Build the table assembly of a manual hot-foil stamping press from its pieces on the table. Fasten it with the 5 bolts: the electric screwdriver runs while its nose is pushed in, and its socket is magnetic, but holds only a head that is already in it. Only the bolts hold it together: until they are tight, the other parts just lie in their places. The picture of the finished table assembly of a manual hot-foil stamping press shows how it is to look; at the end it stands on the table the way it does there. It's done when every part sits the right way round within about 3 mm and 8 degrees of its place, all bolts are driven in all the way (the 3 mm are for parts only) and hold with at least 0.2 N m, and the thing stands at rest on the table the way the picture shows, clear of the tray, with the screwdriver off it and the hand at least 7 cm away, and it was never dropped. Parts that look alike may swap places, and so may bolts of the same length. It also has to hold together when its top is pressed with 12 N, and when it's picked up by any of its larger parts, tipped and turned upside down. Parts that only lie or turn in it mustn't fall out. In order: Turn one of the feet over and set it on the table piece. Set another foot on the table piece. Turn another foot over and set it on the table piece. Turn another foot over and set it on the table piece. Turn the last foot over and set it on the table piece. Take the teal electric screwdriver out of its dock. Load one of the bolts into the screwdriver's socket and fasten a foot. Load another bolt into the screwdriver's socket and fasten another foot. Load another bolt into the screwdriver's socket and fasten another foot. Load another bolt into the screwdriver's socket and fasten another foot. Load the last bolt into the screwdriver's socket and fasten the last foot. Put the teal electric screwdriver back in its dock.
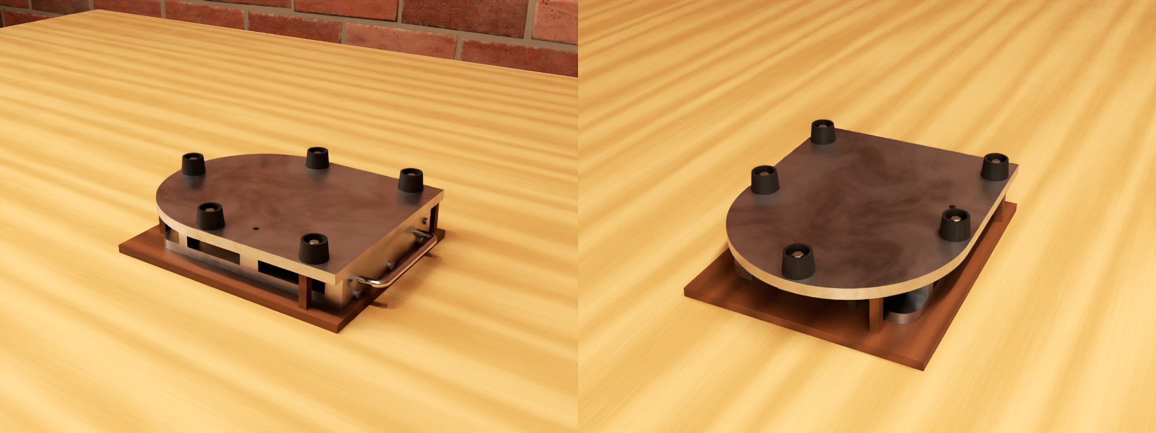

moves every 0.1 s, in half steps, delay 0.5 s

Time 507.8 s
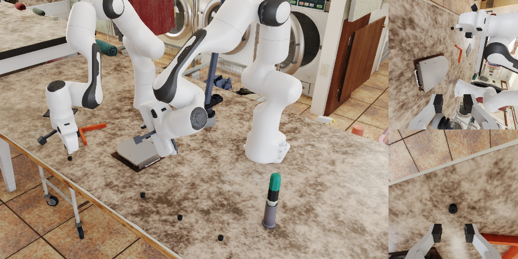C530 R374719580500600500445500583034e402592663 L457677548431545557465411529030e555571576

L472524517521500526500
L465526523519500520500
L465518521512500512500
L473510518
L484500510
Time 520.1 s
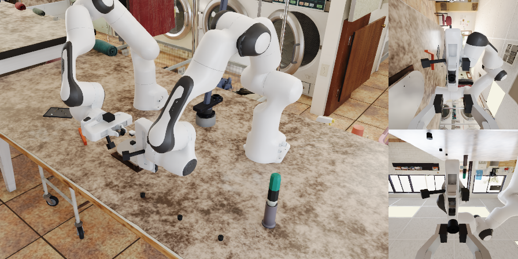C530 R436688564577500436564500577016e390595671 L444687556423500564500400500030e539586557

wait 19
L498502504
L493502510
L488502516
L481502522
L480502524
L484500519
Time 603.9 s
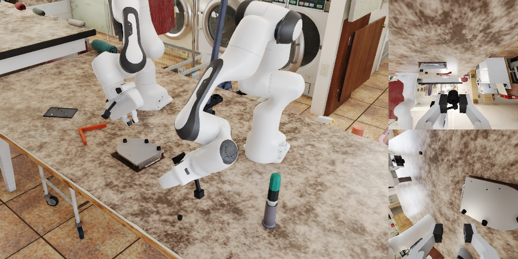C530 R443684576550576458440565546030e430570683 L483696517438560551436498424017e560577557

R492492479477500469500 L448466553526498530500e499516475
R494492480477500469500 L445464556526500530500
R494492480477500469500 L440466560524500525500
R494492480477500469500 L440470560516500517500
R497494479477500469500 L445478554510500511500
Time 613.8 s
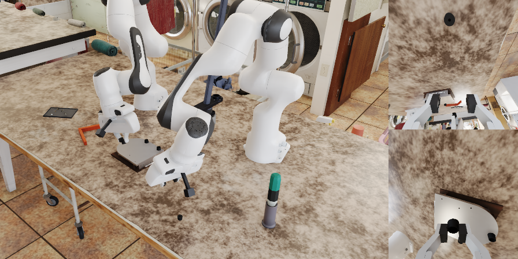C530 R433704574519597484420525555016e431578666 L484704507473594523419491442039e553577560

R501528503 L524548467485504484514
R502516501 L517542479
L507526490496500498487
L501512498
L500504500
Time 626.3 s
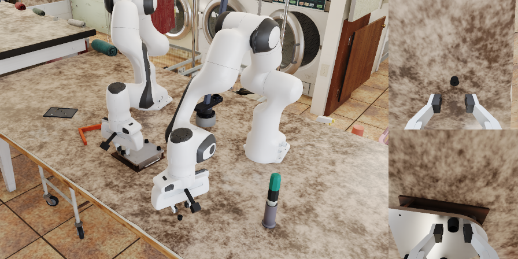C530 R430719579500600500417500556030e436584658 L493720494500600500414500449034e543585554

hold
hold
L500500500500500500466
hold
hold
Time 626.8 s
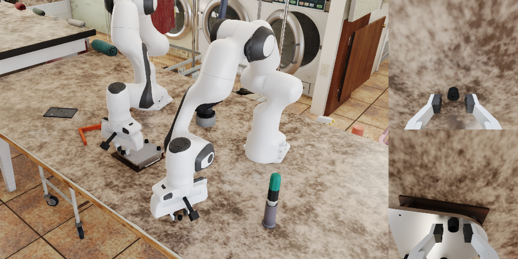C530 R430719579500600500417500555030e436584658 L492728494500600500414500449034e540590551

hold
hold
hold
hold
hold
hold
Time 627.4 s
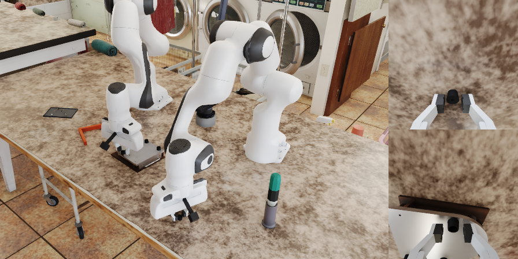C530 R430719579500600500417500556030e436584658 L492729494500600500414500449017e540590550

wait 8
L500498500
R500490500 L500490500
R500478500 L498478504
R501462494494500495500 L489458515503500504500
R501456489489502486500 L477444529507498508500
R503458488484502479500 L470446539515496516500
R507468490480502473500 L470456543522494524500
R507474490476502471500 L473464543525492526500
R506474487476502471500 L474468541525492526500e540486495
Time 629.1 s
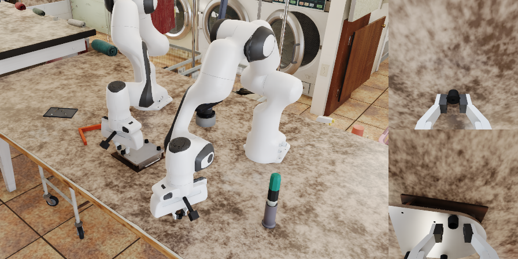C530 R430717579500600500417500556030e436583659 L492727495500600500414500449017e540589552

R506474487479502470500 L472470540527492526500
R506474487479502470500 L472472540526492528500
R506474487479504470500 L472470540527494526500
R509472486479502470500 L475472539527494526500
R509472486477502469500 L474470536529494527500
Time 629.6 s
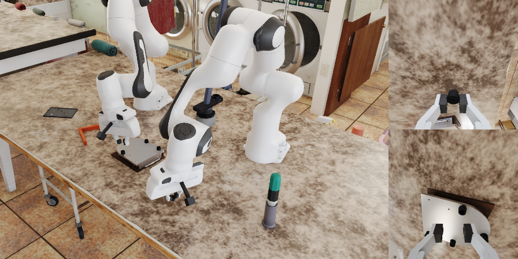C530 R432706576522596481421529554030e427579667 L485713505482597515417493444017e551581556

R509470486478502467500 L473468538530494525500
R509472486480502468500 L474466536530494525500
R508472484479500470500 L472468535528494525500
R507474486477500469500 L471470537528496525500
R505472485478502467500 L470470539530496525500
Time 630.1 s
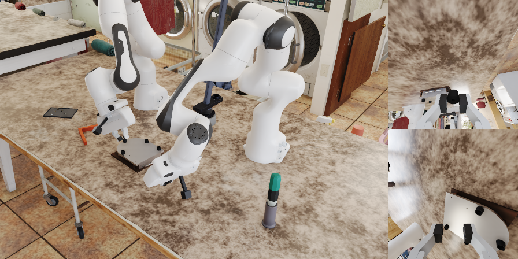C530 R434699572545581462434559546030e417578671 L478705516458584534424488437017e557579555

R504472487478502467500 L473468538530496525500
R506472487478500467500 L475468539530496525500
R505472489480500468500 L475468539530496525500
R506472487479500470500 L476468537531496524500
R507474486477500469500 L476466537531498524500
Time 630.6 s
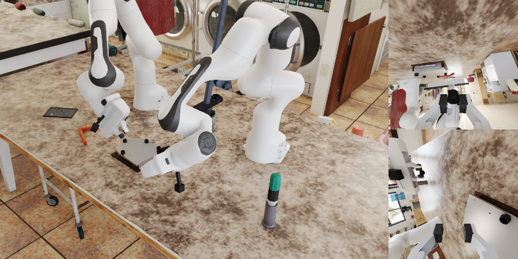C530 R436692569563556446454583532030e409580674 L470697526440562550430488430017e561579554

R507474481478500467500 L473468538531498524500
R513472477481500471500e452538493 L470468539530498525500
R518472476483500476500 L468468540529498523500e507526466
R522482477489500486500 L464470543524500518500
R519494483496500494500 L460472547517500515500
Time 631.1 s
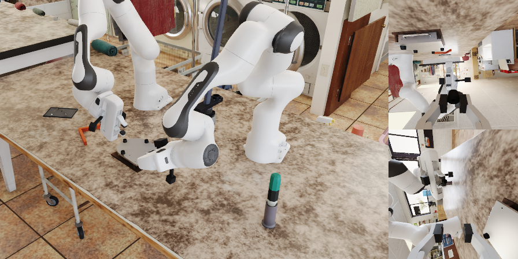C530 R438684565574525438480597514030e399585675 L463688536427533560435493425017e563581550

R514500489 L466480539509500509500
L477492525
L489498510
hold
hold
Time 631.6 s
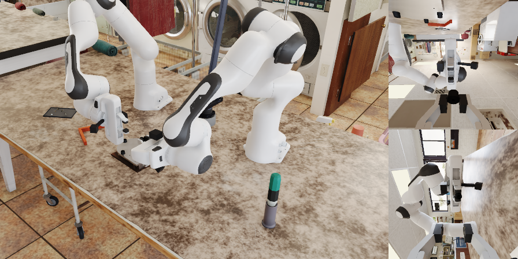C530 R442678559577500436499600500030e392592672 L454680547423503564436499423017e563585544

hold
hold
hold
hold
hold
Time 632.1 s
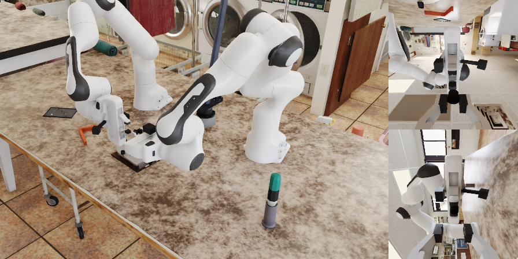C530 R443678558577500436500600500030e392593672 L450678552423500564436500423017e561586544

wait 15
R504500497
R511500492
R520502485
R525504481
R522502482
R517500484
R514500489
R511500492
R503498493
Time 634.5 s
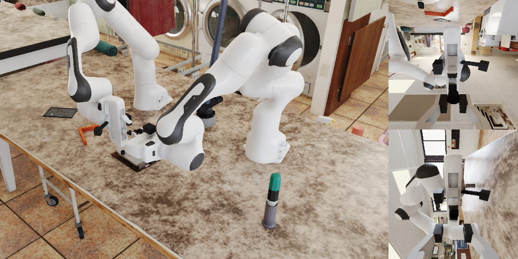C530 R447678555577500436500600500030e392594669 L450678552423500564436500423017e561586544

hold
R500500500
R501500503500500500470
hold
R500500500
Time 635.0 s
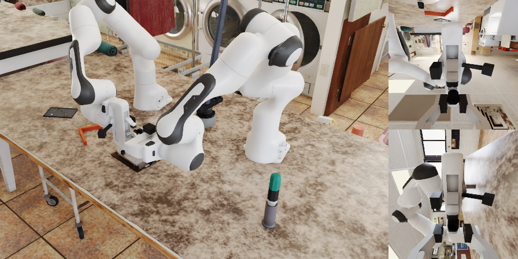C530 R450678552577500436500600500030e393596667 L450678552423500564436500423017e561586544

hold
hold
hold
hold
hold
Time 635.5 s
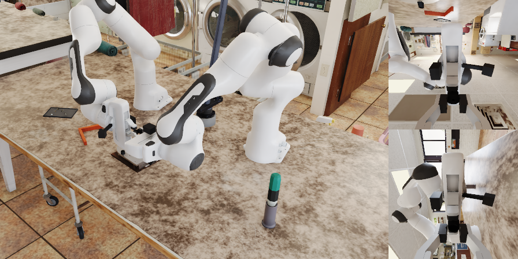C530 R450678552577500436500600500015e393595667 L450678552423500564436499423017e561586544

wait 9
L500502500500500500515
hold
hold
hold
hold
hold
hold
hold
R499500502
R492502507 L508498493
